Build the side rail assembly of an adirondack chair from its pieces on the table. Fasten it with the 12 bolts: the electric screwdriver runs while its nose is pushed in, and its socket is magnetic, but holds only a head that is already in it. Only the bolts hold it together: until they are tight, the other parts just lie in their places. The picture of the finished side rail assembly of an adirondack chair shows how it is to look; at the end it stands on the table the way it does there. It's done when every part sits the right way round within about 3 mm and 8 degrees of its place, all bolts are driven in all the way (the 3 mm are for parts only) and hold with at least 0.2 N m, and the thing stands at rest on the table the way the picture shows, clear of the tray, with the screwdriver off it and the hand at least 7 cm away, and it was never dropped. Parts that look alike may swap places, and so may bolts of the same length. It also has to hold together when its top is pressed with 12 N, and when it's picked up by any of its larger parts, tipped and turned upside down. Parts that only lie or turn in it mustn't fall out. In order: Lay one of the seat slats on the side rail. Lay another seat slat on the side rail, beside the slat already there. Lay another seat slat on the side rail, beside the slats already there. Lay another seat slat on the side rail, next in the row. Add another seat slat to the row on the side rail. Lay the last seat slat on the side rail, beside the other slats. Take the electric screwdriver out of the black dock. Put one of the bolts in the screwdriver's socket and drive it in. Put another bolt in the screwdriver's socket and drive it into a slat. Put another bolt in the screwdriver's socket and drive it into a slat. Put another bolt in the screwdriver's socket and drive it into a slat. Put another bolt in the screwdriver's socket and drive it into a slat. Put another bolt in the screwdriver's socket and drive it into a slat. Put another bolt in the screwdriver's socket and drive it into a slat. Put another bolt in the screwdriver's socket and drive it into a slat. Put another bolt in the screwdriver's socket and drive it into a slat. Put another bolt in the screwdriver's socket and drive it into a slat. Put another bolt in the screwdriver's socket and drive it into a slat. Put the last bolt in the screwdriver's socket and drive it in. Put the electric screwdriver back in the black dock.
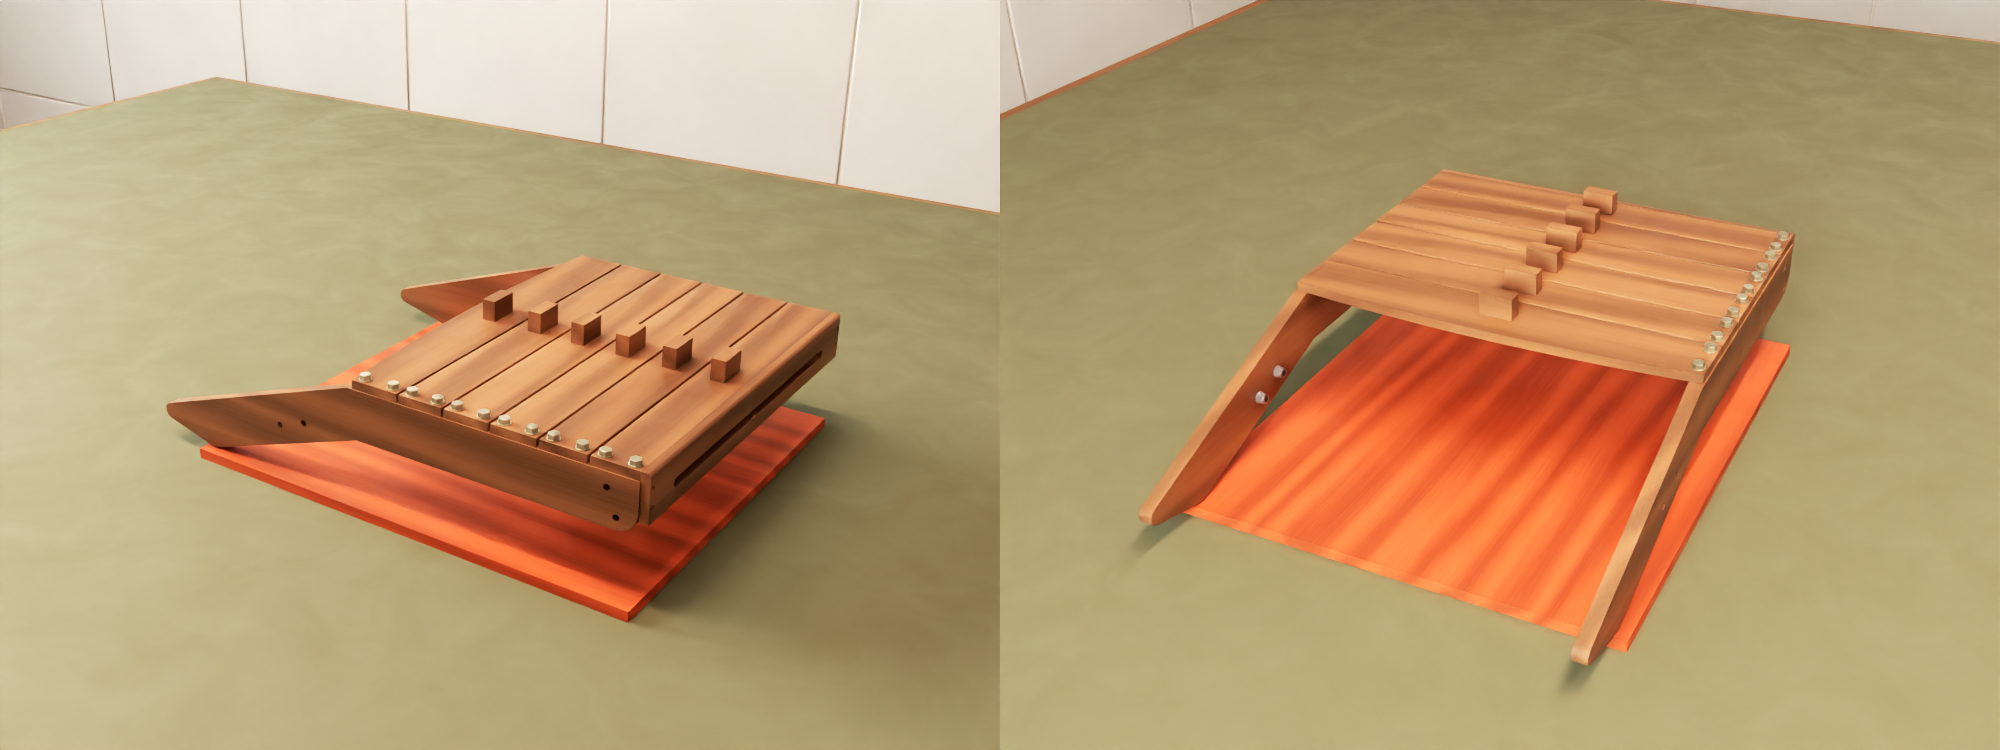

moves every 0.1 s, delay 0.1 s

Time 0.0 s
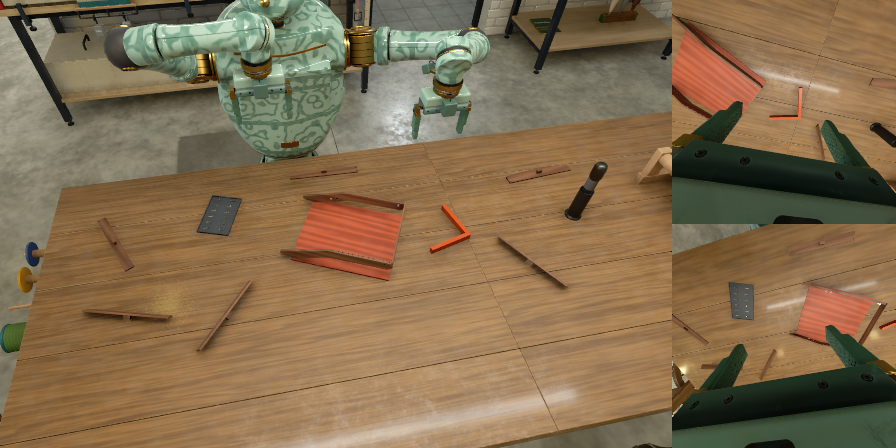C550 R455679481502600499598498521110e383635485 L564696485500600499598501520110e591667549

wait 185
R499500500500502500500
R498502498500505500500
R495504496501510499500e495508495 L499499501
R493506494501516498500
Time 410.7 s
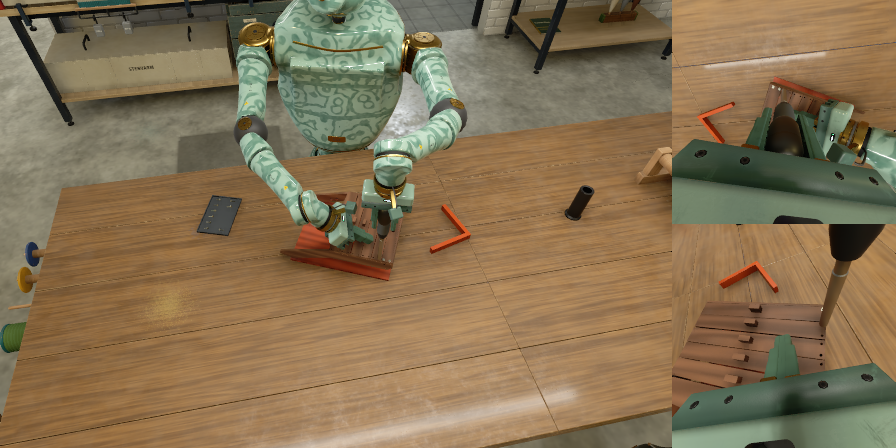C550 R522747439576565504507497400000e440703497 L526715428500600501401499514034e567679483

L500500502
hold
L500500500
hold
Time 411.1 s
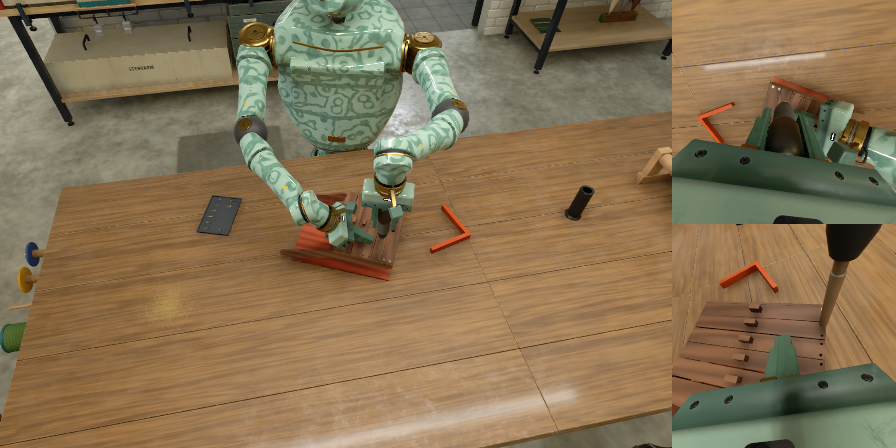C550 R522747439576565504507497400000e440703497 L526715428500600500401500514034e568679483

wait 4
L500502500
L500505500
L500508501
L500509501
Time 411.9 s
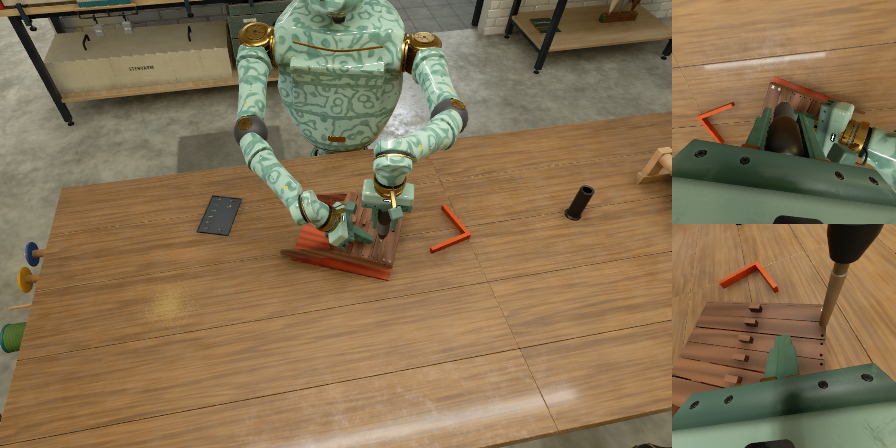C550 R522747439576565504507497400000e440703497 L526716428500600501401500514034e568679483

L500509500
L500508500
L500507500
L501506500
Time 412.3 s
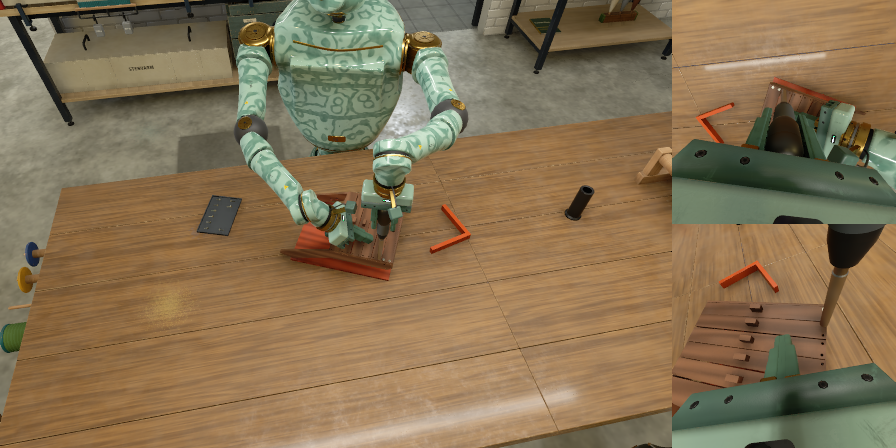C550 R522747440576565504507497400000e441703497 L526717428500600500401500513034e568680483

hold
hold
hold
L500505500
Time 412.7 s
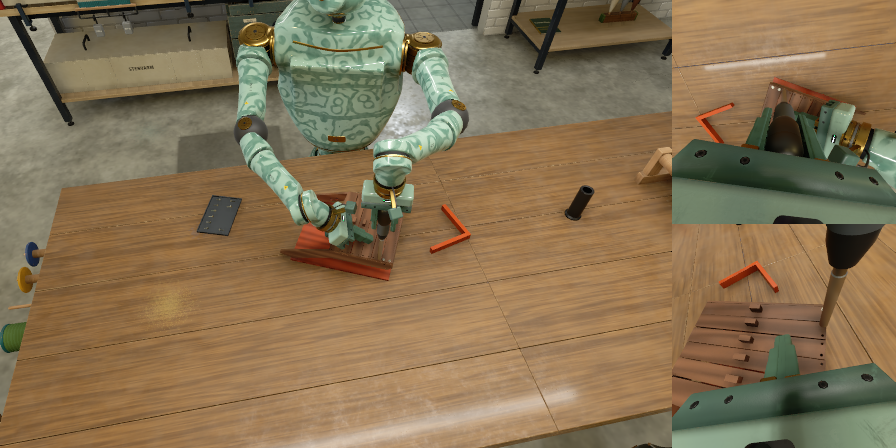C550 R522747439576565504507497400000e440703497 L526717428500600500401500514034e568680483

hold
L500506500
hold
hold
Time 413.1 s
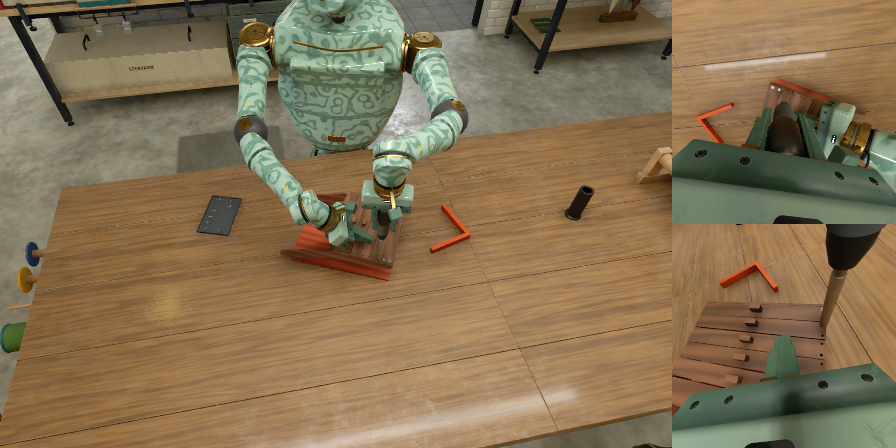C550 R522747439576565504507497400000e440703497 L526717428500600500401500513034e568680483

hold
hold
hold
hold
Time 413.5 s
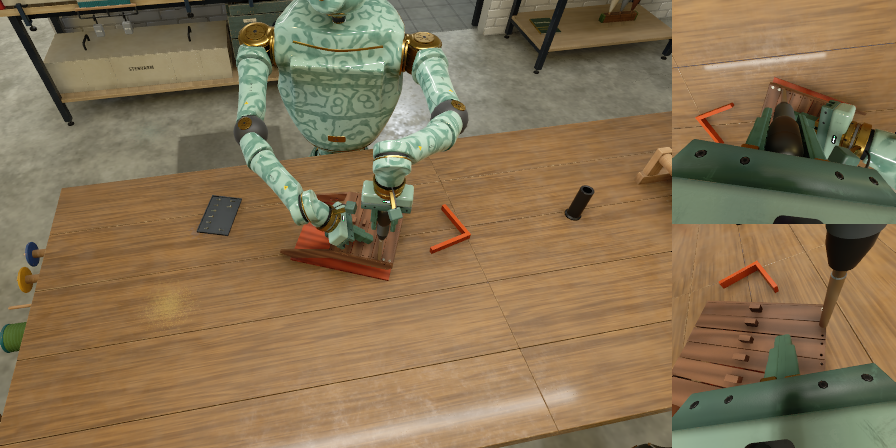C550 R522747439576565504507497400000e440703497 L526717428500600500401500513034e568680483

L500506500
hold
hold
hold
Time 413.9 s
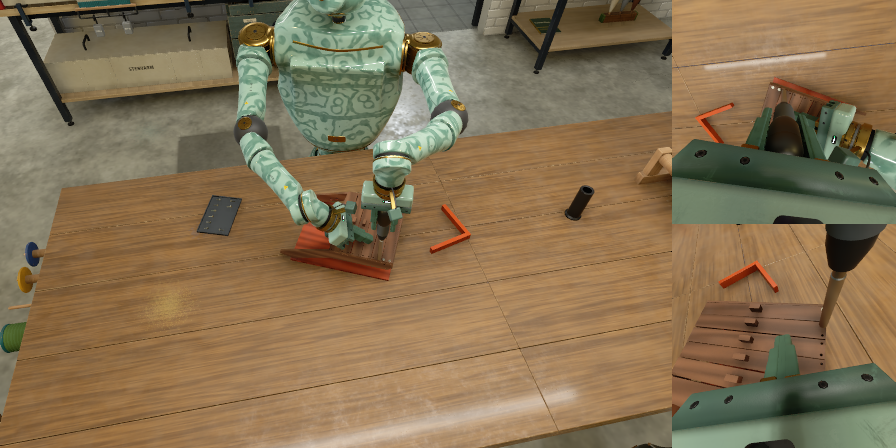C550 R522747439576565504507497400000e440703497 L526717428500600500401500513034e568680483

hold
L500506500
hold
hold
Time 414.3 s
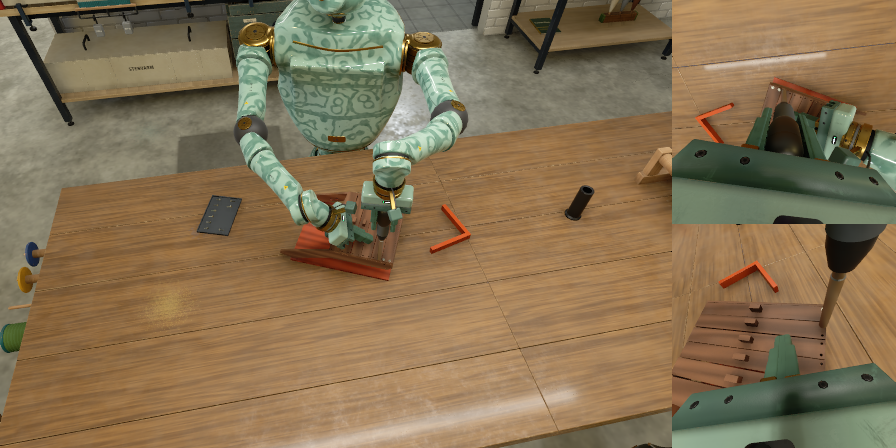C550 R522747439576565504507497400000e440703497 L526717428500600501401500513034e568680483

hold
hold
hold
hold
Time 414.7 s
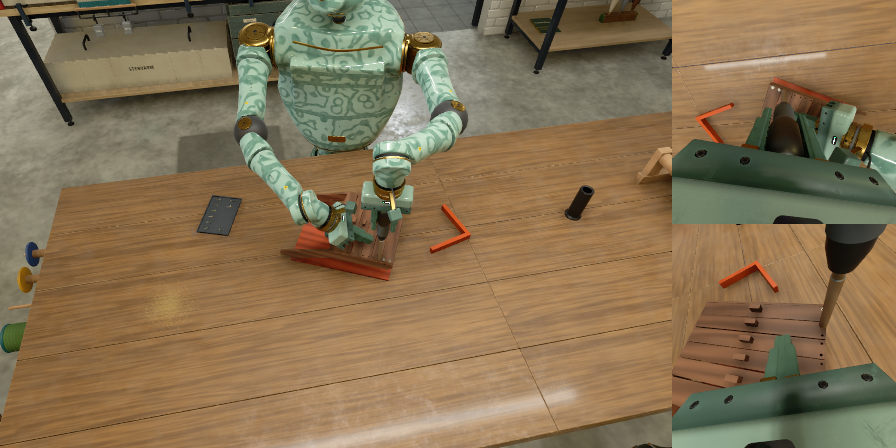C550 R522747439576565504507497400000e440703497 L526718428500600501401500513034e568680483

hold
hold
hold
hold
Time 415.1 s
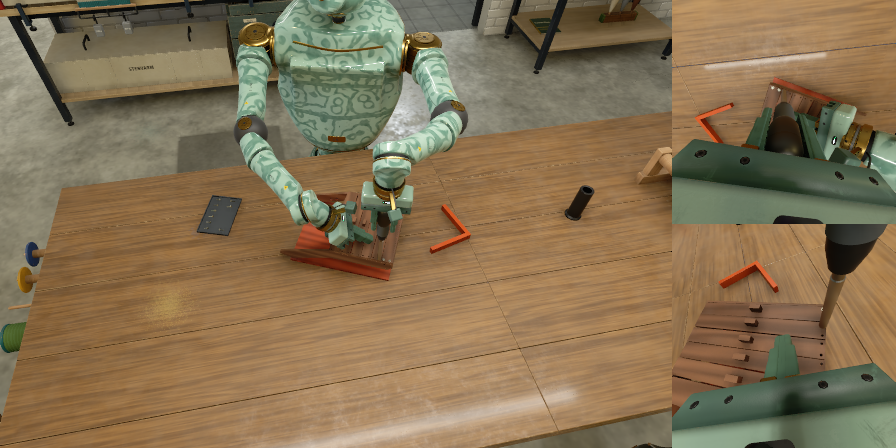C550 R522747439576565504507497400000e440703497 L526718428500600501401500513034e568680483

hold
Le498511500
hold
hold
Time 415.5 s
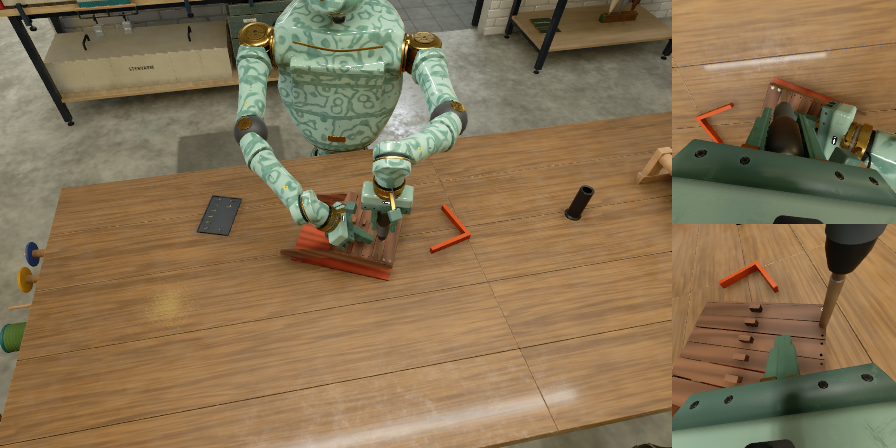C550 R522747439576565504507497400000e440703497 L526718428500600501401500513034e567682482

hold
hold
hold
hold
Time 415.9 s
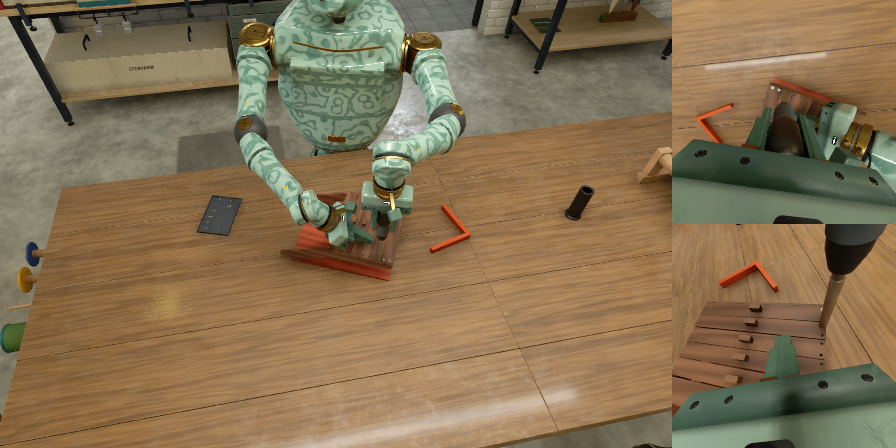C550 R522747439576565504507497400000e440703497 L526718428500600501401500514034e567682482

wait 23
L501503500
R501500500 L500500500
L500497500
L500494501
L500493501
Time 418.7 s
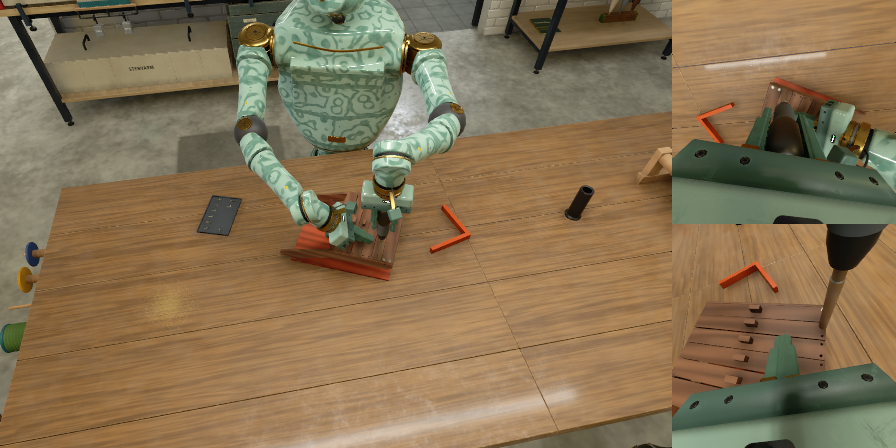C550 R522747439576565504507497400000e440703497 L526717428500600501401500514034e567681482

L500489501
R498496501 L500487502
R494486500 L500485501
R486479502 L501483500
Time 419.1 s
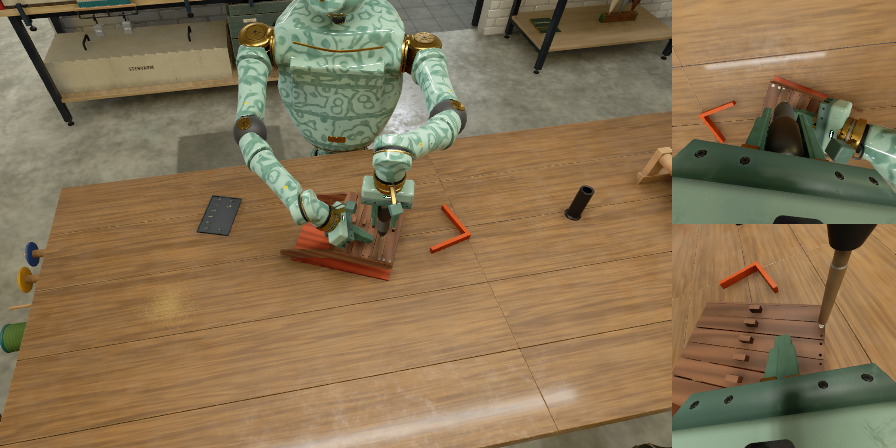C550 R522746439576565504507497400000e440702497 L526713428500600501401500514034e567679482

R476479508500500501500 L500483501
R466484514 L500486501
R460492518500500501500 L500492501
R457499521501500502500
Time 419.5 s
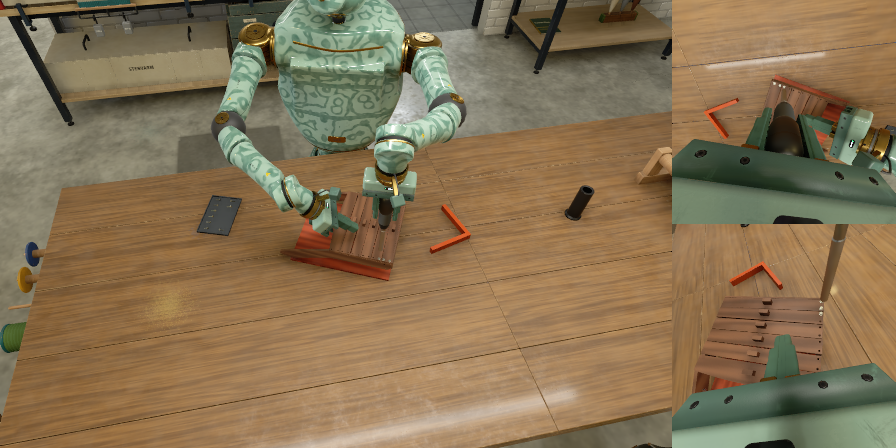C550 R510738443575566503507497400000e426699498 L527707428500600501401500514034e566675483

R457502522501500503500
R457502522501500504500e458493517
R456500523501500505500
R455499523501500506500 L500499501
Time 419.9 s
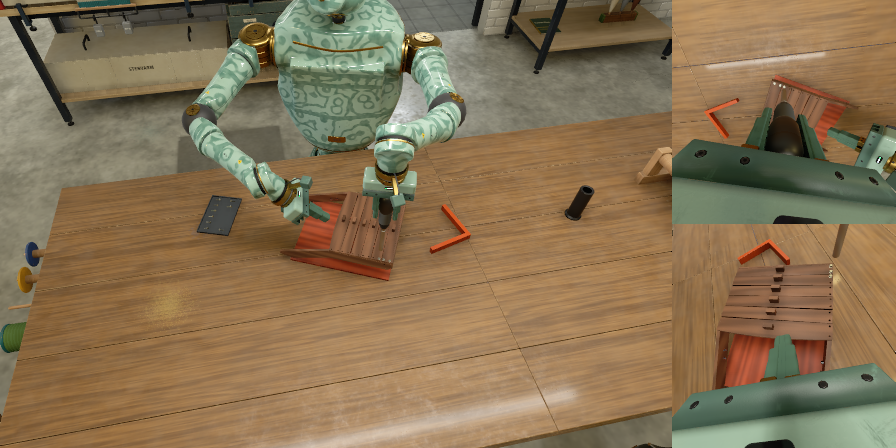C550 R491738452571570502506498400000e405698504 L527706428500600501401500514034e565674483

R454499523501500507500
R454500523501500508500
R454502523501500510500
R454502523501501511500
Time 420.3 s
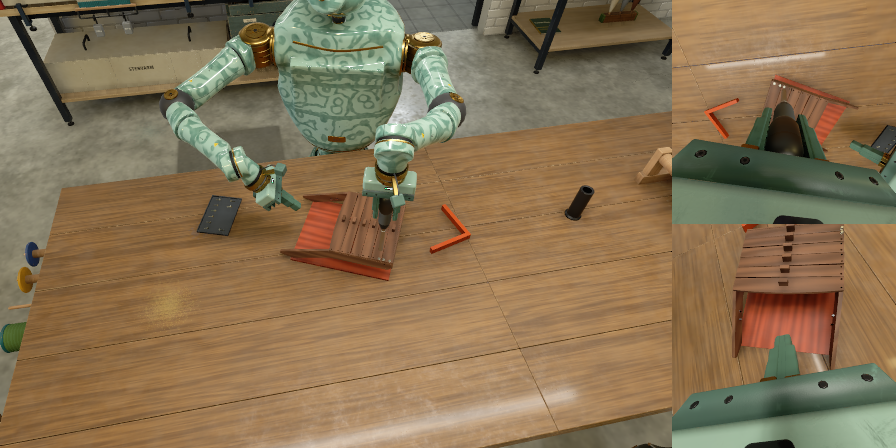C550 R470739462563578502505499400000e389694514 L527707428500600501401500514034e565674483

R454503523500501511500
R454503523500501512500
R453504522501501514500
R453507521501501516506
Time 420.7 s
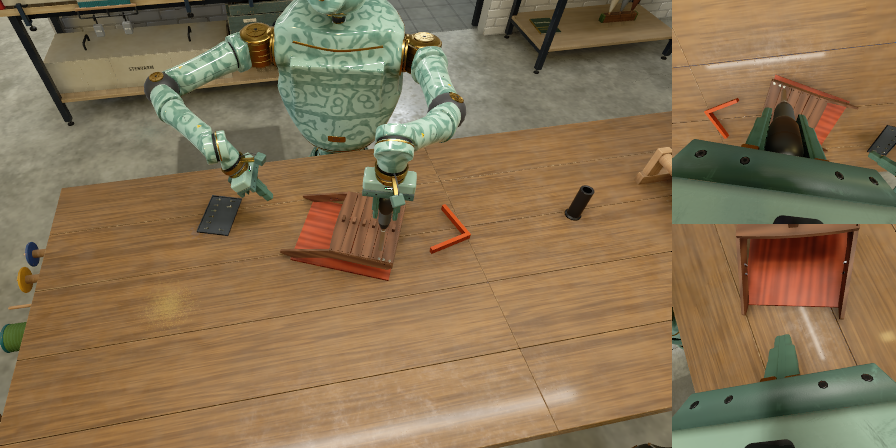C550 R450740472549587501502499400000e377688526 L526706428500600501401500514034e565674483

R454513521500502517500
R455519520500502518506
R457525519500502520500
R461527517500503519503
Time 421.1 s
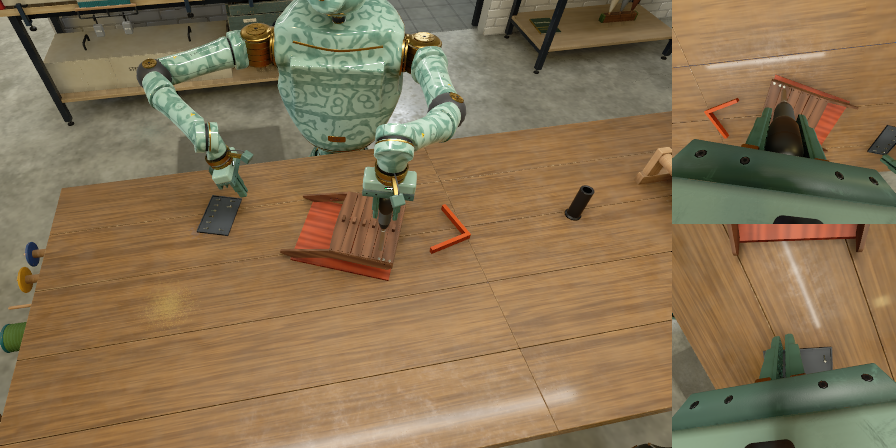C550 R430747481525597500499500400006e371684536 L527706428500600501401500514034e565674483

R466525514499502517500
R472520511499501514500
R481513508500501510500
R489506505500501507500
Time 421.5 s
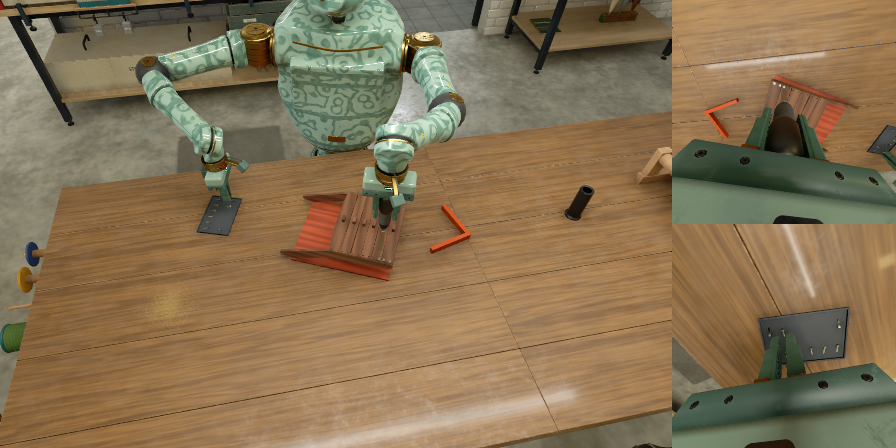C550 R416757486503600498496498400008e368685541 L526706428500600501401500514034e565674483

hold
R499500501500500501505
hold
hold
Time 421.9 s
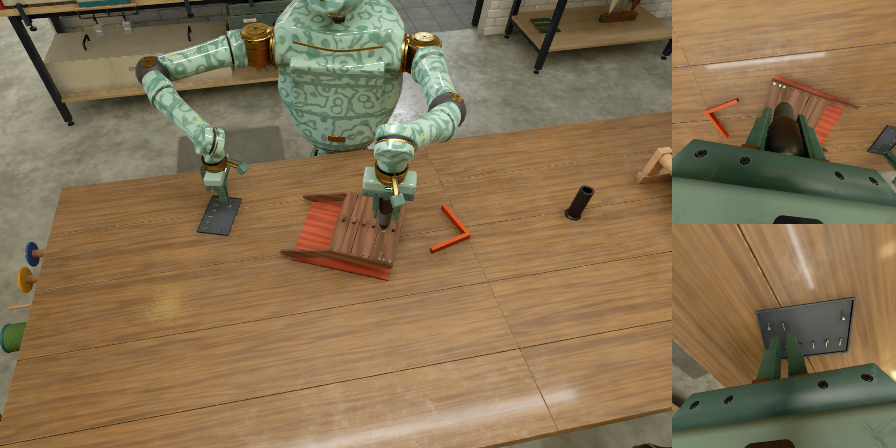C550 R414758487498600498496498400013e368685541 L527706428500600501401500514034e565674483

R500499501500500500497
hold
hold
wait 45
R500501500
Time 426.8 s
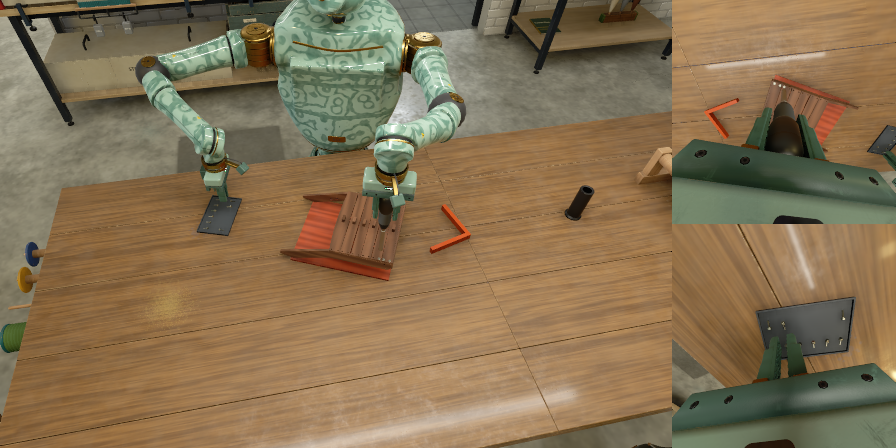C550 R414758487498600498496498400010e368685541 L527707428500600501401500514034e565674483

R500508500
R500515500500499500500
R500516500
R500514501
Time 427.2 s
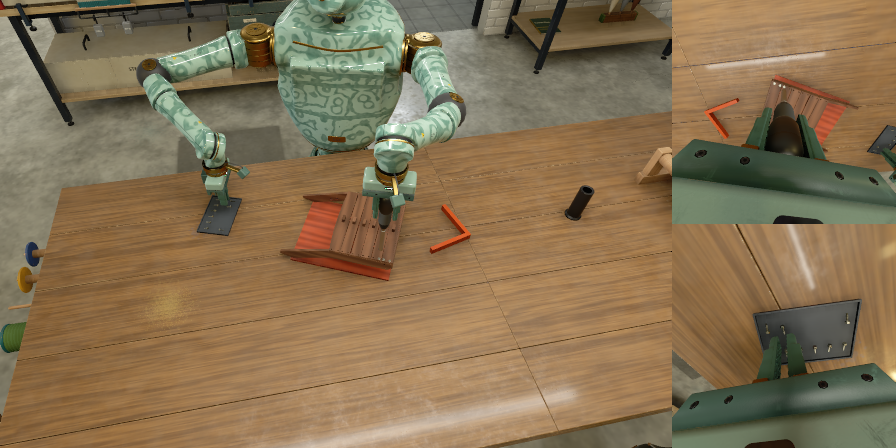C550 R414763487498600498497498400010e369686540 L527707428500600501401500514034e565674483

R501510501
R500507500e501500498
R500504500
hold
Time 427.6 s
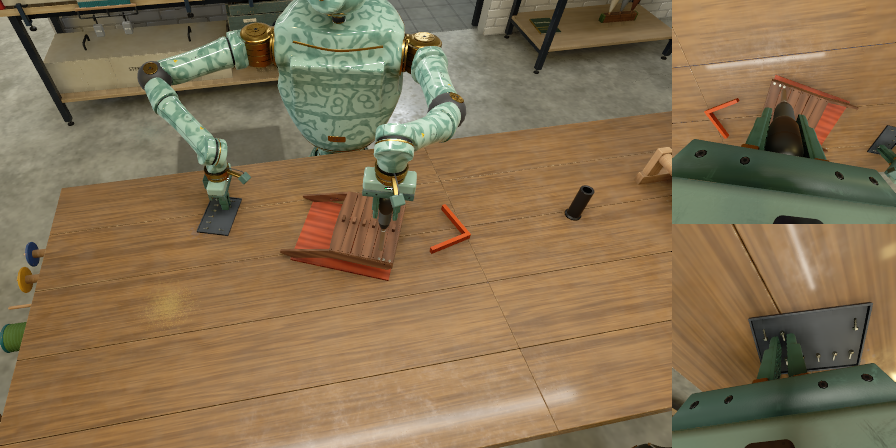C550 R414767487498600498497498400010e369688539 L527706428500600501401500514034e565674483

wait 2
R500499501499499500497
hold
R500500501500500500497
hold
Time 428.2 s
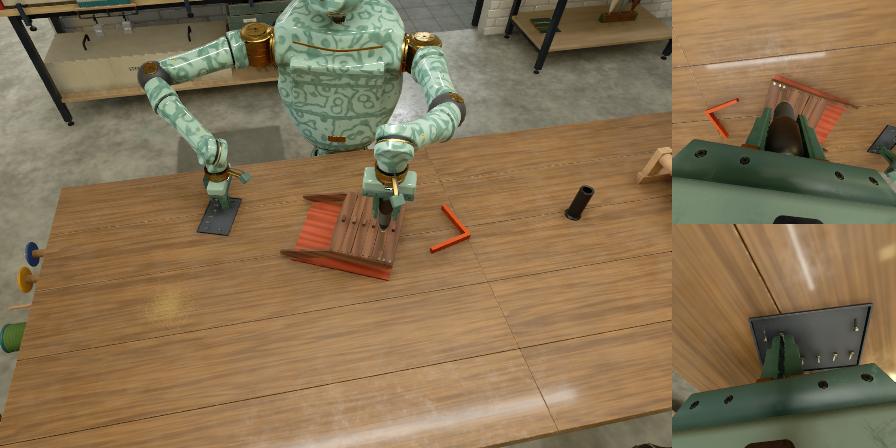C550 R414767487498600498498497400004e369688540 L527707428500600501401500514034e565674483

hold
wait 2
R500500500500500500508
hold
hold
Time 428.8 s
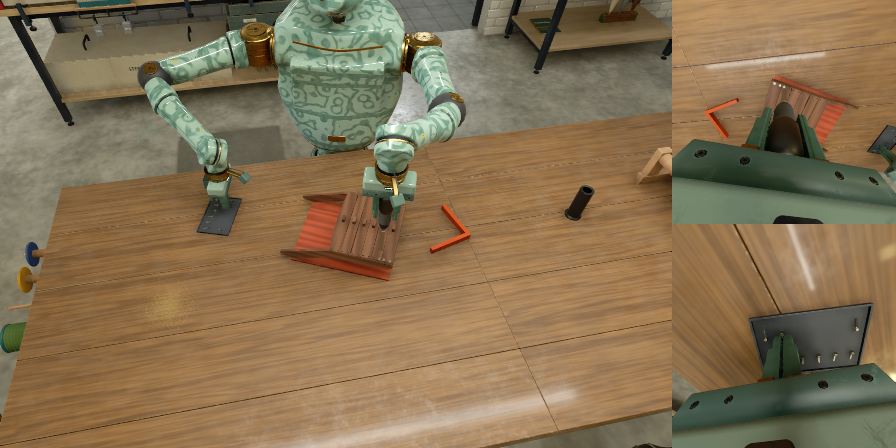C550 R414767487498600498498498400001e369688539 L527707428500600501401500514034e565674483

hold
R500500501500500500508
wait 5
R500497500 L499498502
R501489500500500499500 L494499507
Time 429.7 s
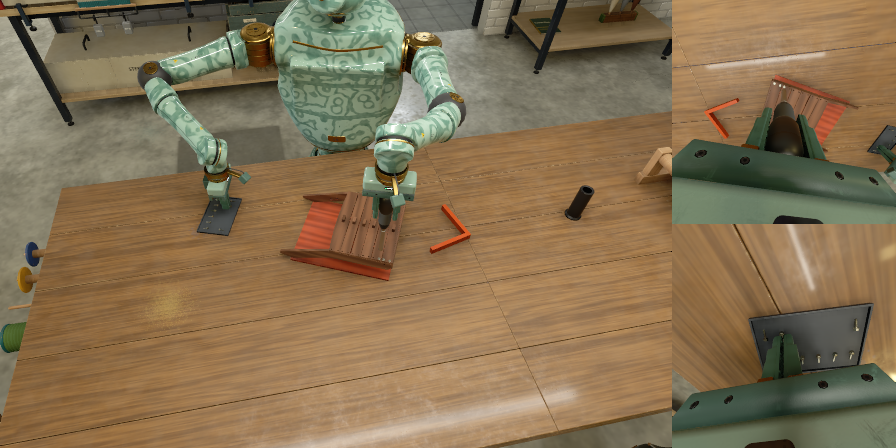C550 R414767487498600498498498400002e369688539 L526707428500600501401500514034e565674483

R504482501500500495500 L486499513500499500500
R511483502501499486500 L477499520500498500500
R518488502502498477500 L470499526500497500500
R522491501502498472500 L466499529501497500500
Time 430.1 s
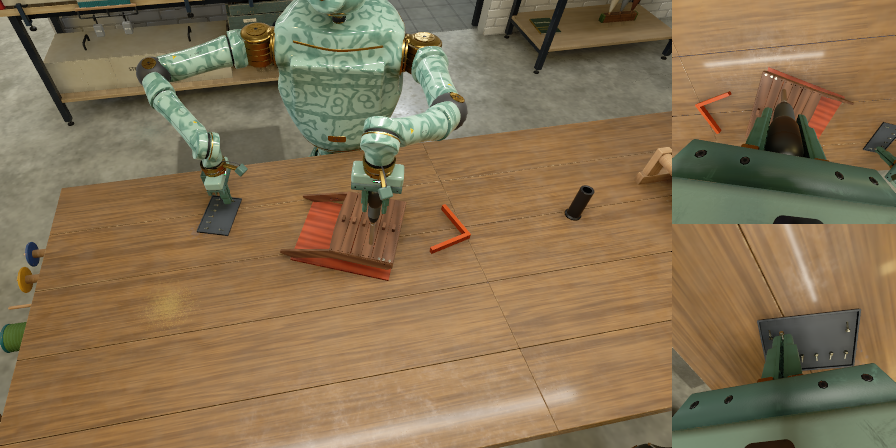C550 R418761487513599499498499400002e368686542 L519707434500600500401500511034e566674483

R523492500501498470500 L465498530501497500500
R523492500501498469500 L465499532500497500500
R523491500501498469500 L465499532500497501500
R523489500500498469500 L465499532501497501500
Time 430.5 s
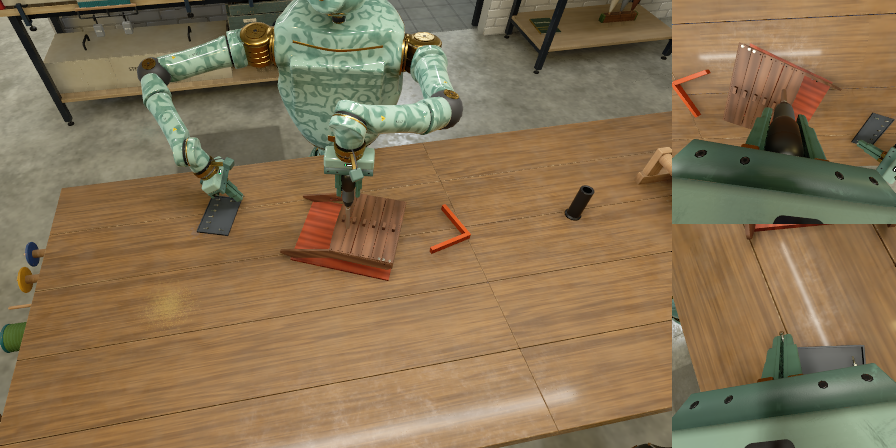C550 R428757487554584503502502400002e366690547 L503707448501600500400501507034e563673483

R522489500500499469500 L465498533501497500500
R521489500500499469500 L465497533500497500500
R522488501500499469500 L465497532500497500500
R524489501500499470500e508521492 L467499531500498500500
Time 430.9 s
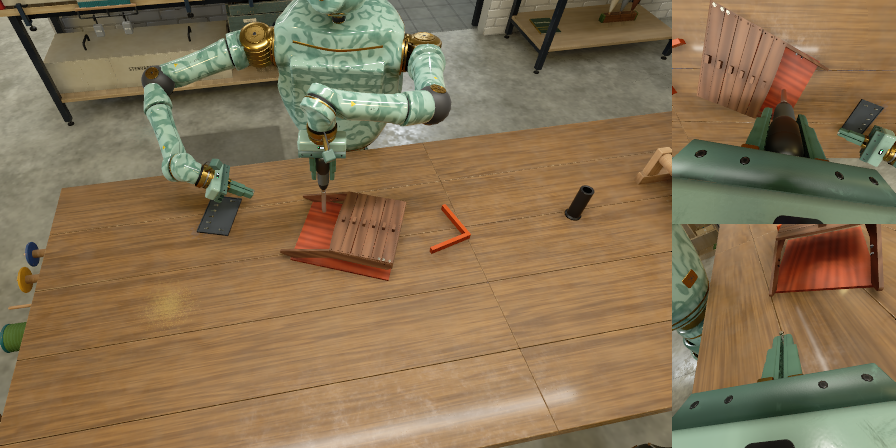C550 R437753487583556505505501400002e367696548 L490707460500600501400500502034e556669483

R527490501500500471500 L467499531500498501500
R530492501500500476500 L467499531500497501500
R530495502500500484500 L467498532500497500500
R525498502500500492500 L466498533500497500500
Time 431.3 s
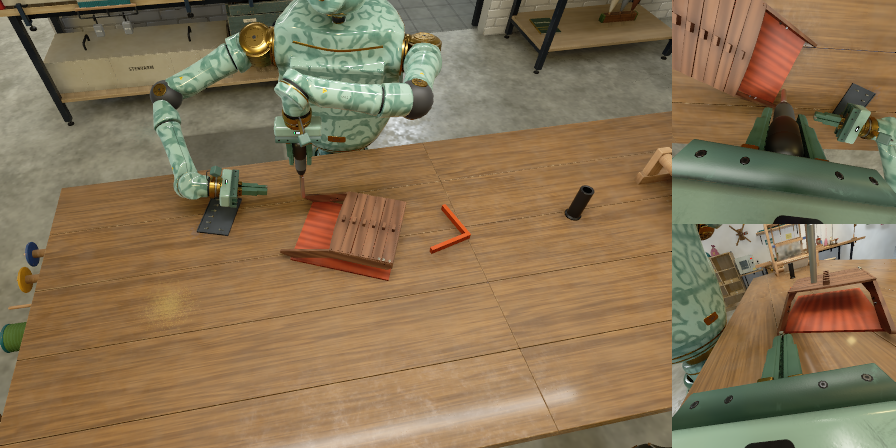C550 R450748487599515506506498400002e371706544 L473707476500600501400500498034e545667485

R519500502 L465498532500497501500
R510500502 L467499529500497501500
L472501525500498500500
L481506517500498500500
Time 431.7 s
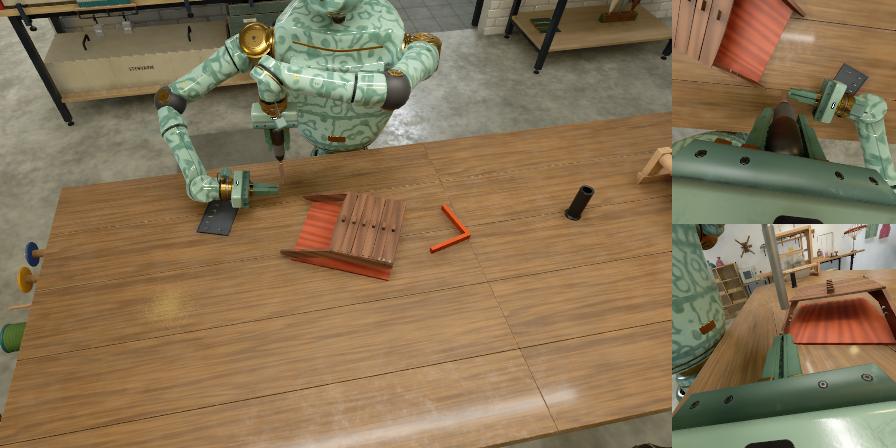C550 R457748488599510506506498400002e374710542 L458707489500600501400500493034e531664490

L491508509
L498505504
hold
hold
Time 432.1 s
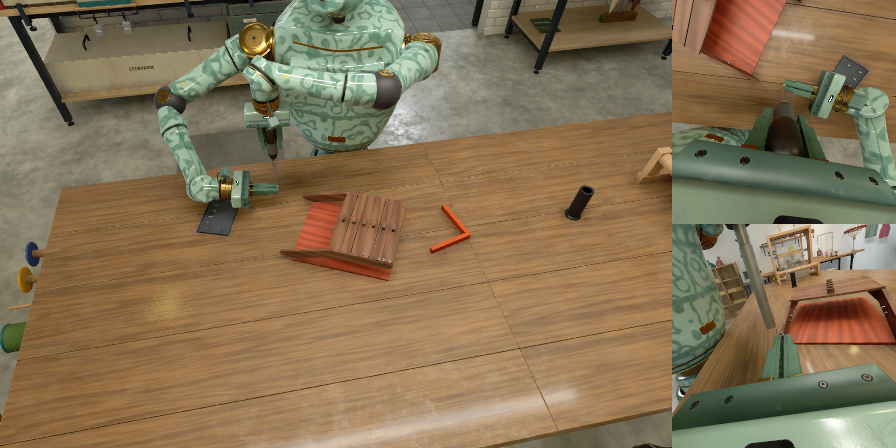C550 R456748488599511506506498400002e374710543 L454710493500600501400500492034e526665492

hold
hold
Re500504502
Re502511507
Re504516510
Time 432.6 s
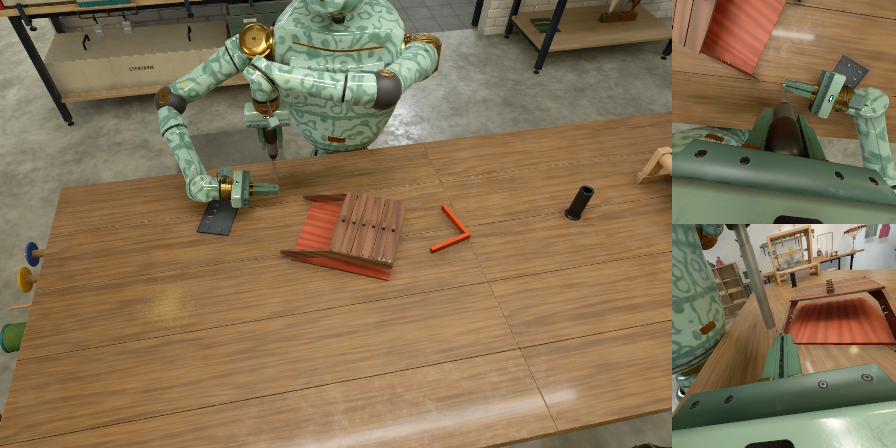C550 R456748488599511506506498400002e374710543 L454710493500600501400500492034e526665492

Re505518510
Re506519510
Re507520510
Re508520510
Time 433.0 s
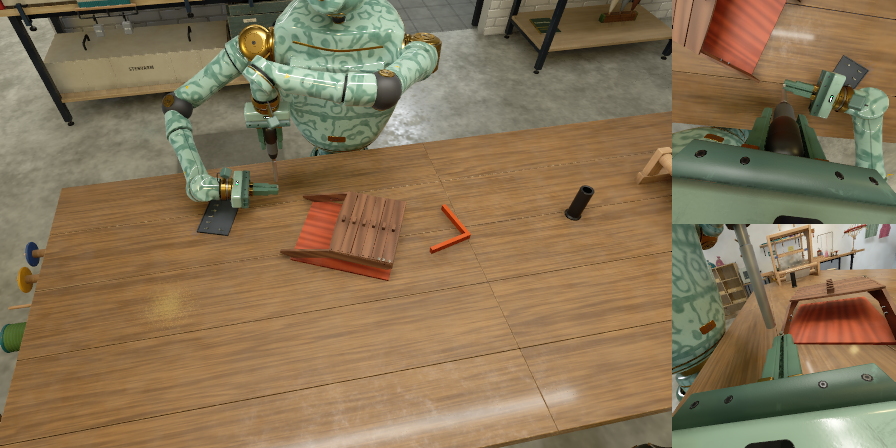C550 R456748488599511506506498400002e376718547 L454710493500600501400500492034e526665492

Re510520509
Re512520509
Re513521509
Re511516506
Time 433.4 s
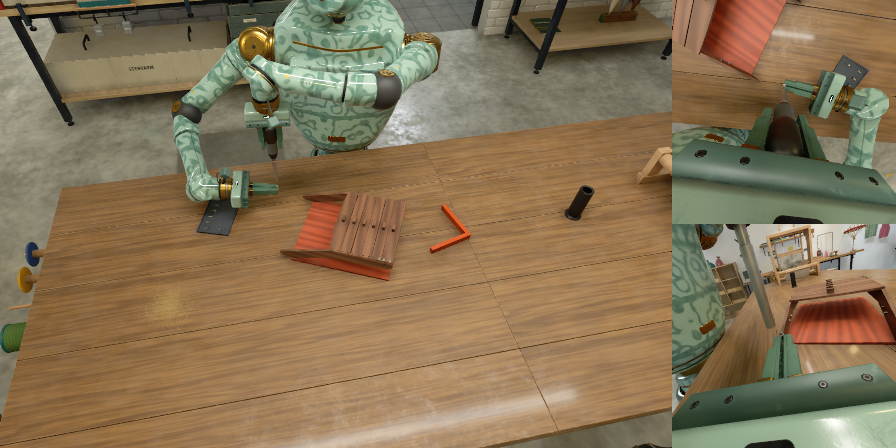C550 R456748488599511506506498400002e380727552 L454710493500600501400500492034e526665492

hold
hold
hold
hold
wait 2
